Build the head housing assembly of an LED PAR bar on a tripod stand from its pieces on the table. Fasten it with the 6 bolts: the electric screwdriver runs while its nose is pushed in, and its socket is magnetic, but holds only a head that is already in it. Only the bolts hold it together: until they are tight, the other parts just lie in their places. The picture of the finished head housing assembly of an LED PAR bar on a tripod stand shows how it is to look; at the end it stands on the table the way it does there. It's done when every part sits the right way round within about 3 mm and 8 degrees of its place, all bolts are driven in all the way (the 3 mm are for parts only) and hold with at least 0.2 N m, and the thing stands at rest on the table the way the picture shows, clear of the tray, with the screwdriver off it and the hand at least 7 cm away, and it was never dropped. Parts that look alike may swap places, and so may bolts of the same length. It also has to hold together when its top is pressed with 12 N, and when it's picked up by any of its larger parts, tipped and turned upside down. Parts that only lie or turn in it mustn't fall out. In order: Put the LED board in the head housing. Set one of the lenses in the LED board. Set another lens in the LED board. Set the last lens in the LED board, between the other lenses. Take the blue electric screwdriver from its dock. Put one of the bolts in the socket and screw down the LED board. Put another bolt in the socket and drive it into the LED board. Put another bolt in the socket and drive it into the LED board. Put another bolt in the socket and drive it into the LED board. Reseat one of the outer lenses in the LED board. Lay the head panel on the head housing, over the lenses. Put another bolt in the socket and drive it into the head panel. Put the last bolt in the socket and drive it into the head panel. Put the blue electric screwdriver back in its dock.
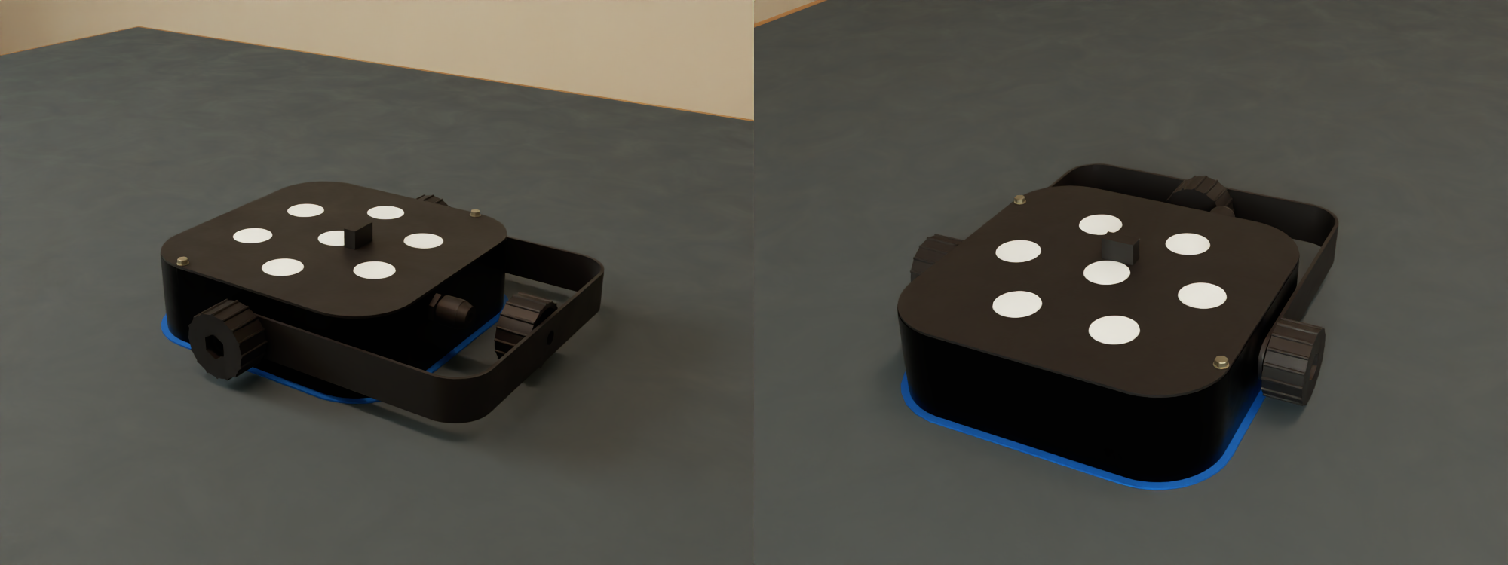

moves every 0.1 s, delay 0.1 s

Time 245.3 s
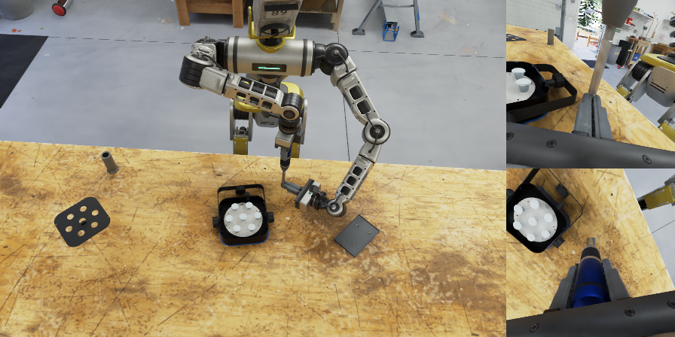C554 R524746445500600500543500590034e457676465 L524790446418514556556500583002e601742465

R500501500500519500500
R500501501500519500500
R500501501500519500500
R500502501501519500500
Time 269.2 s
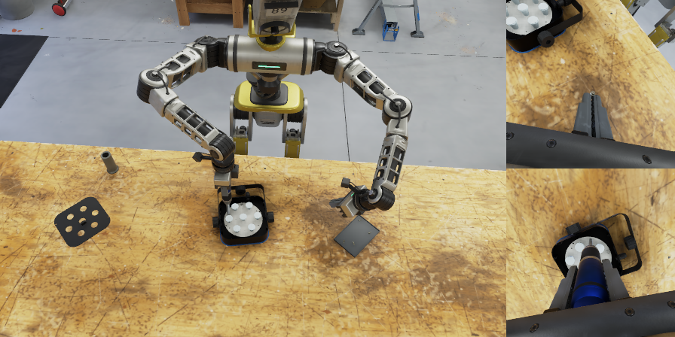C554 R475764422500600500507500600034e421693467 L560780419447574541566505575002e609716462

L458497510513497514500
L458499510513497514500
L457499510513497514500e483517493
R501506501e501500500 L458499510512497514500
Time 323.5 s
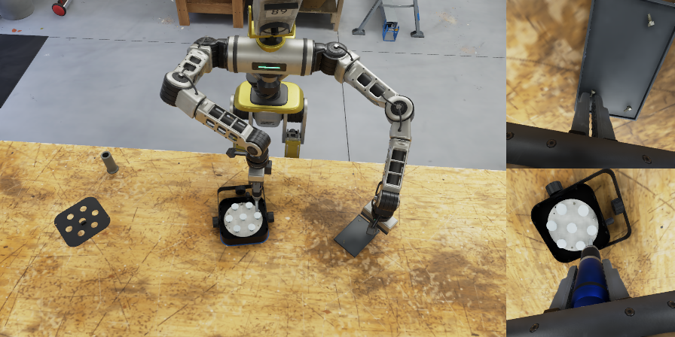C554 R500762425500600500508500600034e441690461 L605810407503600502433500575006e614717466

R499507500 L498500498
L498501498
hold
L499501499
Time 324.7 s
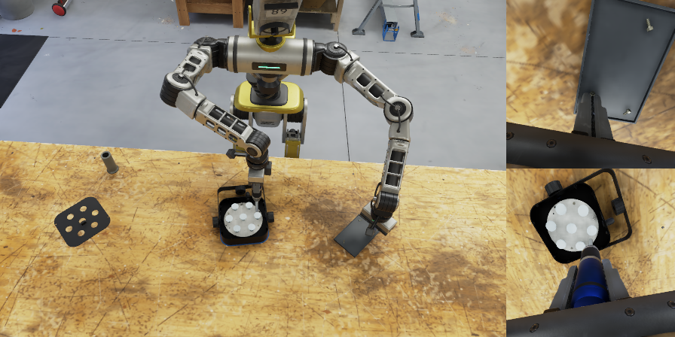C554 R500763425500600500508500600034e441690461 L604810406503600502434500575002e614718466

L500492500
L499484499498501504500
R500505501 L498478500496503509500
L493472501495505514500
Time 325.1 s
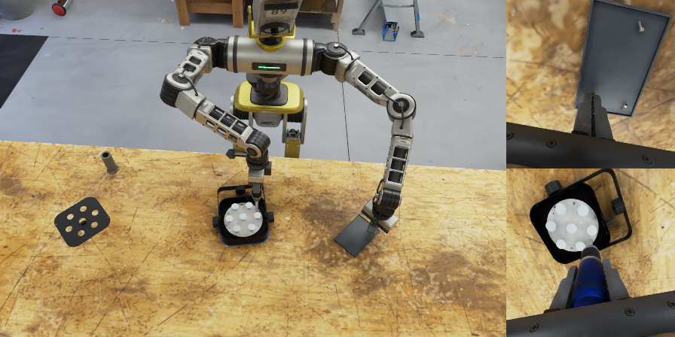C554 R500763424500600500508500600034e441690461 L604806406499600500434499575002e616716467

L486468503494506516500
L476470505493506516500
L469474507493506516500
R500505500 L464480509494506516500
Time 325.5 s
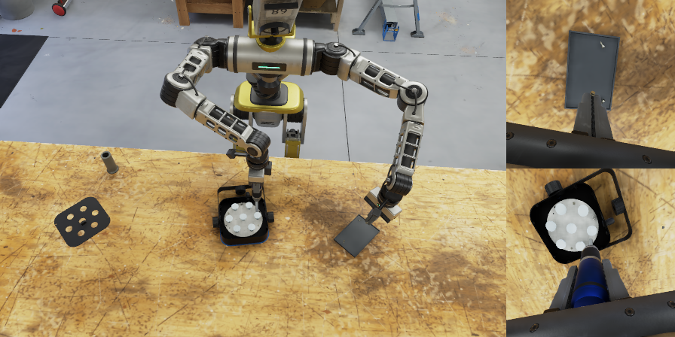C554 R500764425500600499508501600034e441690461 L594791409473596490443492582002e626711479

L461485510494506516500
L459490511493506516500
L459494511493506517500
R500505500 L459497511494506517500
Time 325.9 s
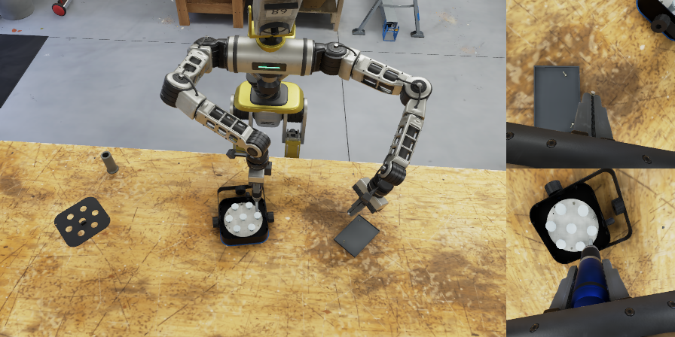C554 R500764425500600500508500600034e441690461 L577786413450585484453489588002e630713484

L459499512494505516500
L459501512493505516500e501510502
L459502511493506516500
R499505500 L458502510493506516500
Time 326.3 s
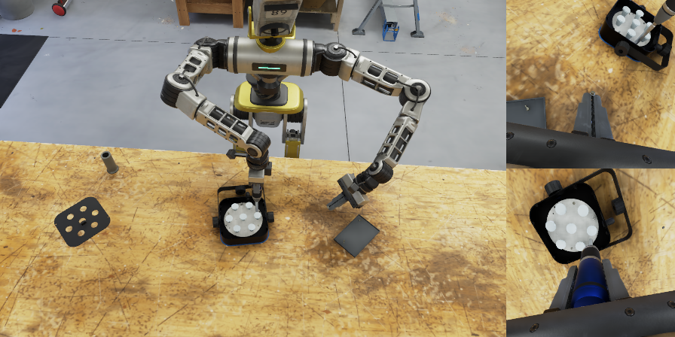C554 R500764425500600500508500600034e441691461 L559786418430569482464488592002e631718485

L458503511493506516500
L459505512493506516500
L458505512493506516500
L460505511493506516500
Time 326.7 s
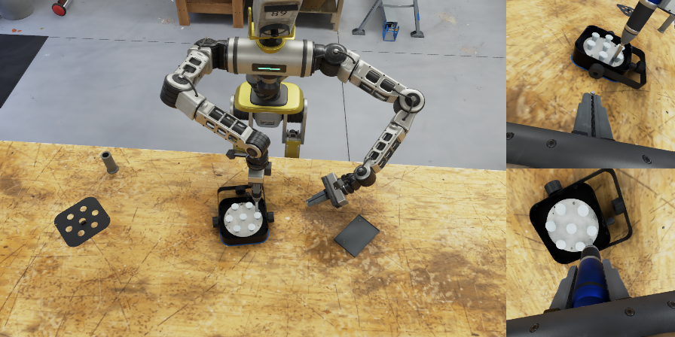C554 R500764425500600500507500600034e441691461 L540788423414548482475491596002e628729484

L462506510493506516500
L467505508493506516500
L472504507493506516500
L480503505494505515500
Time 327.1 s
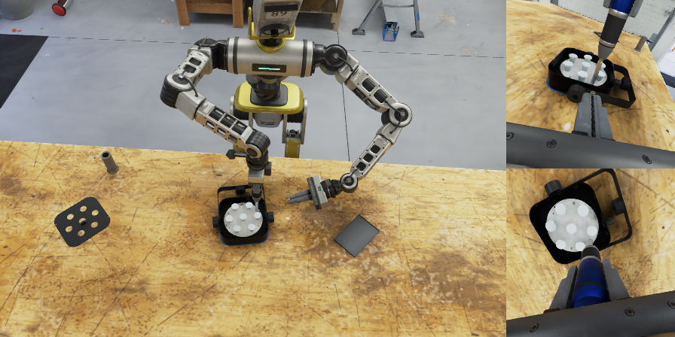C554 R500764425500600500508500600034e441691461 L527790427405528486484495599002e623741484

L487502503495504512500
L494501502497502507500
hold
hold
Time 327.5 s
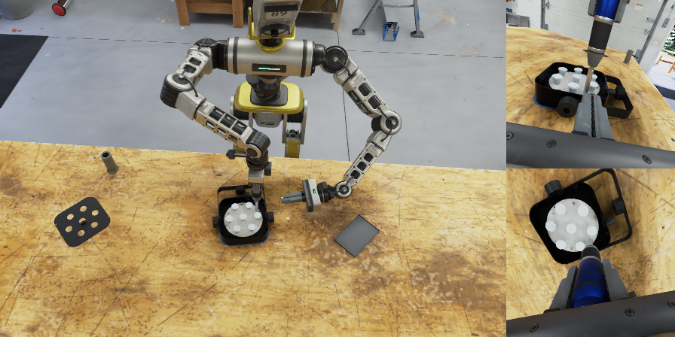C554 R500764425500600500508500600034e441691461 L522790428401513489489500599002e617751484

hold
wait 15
R500501500
R500497500
R500492500
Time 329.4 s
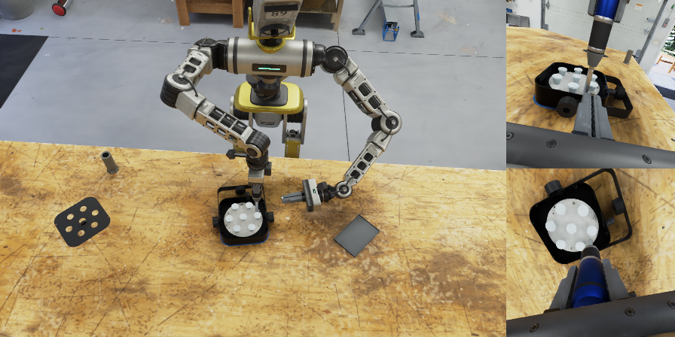C554 R500763424500600500508500600034e441691461 L523790428401513489489500599002e617751485

R500488500e499491502
R500482501
R500482501
R500482500
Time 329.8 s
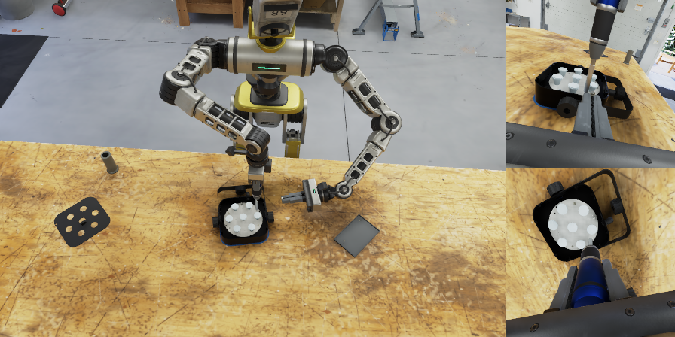C554 R500759425500600500508500600034e441688462 L523790428401513489489500599002e616750485

R501480500
R506476501
R512471501 L500500500
R522471504
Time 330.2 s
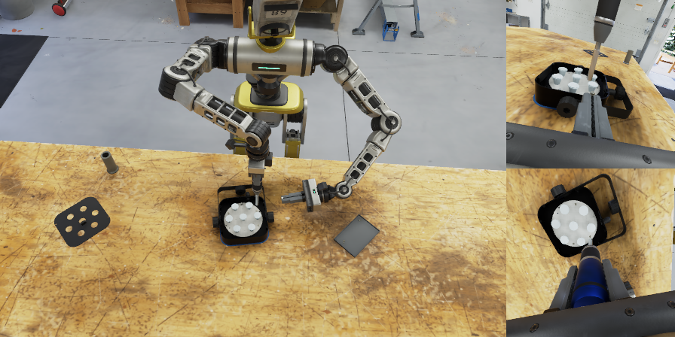C554 R502749425500600500508500600034e442683463 L522790428401513489489500599002e616750485

R530474505
R534482506
R533491506
R526499505
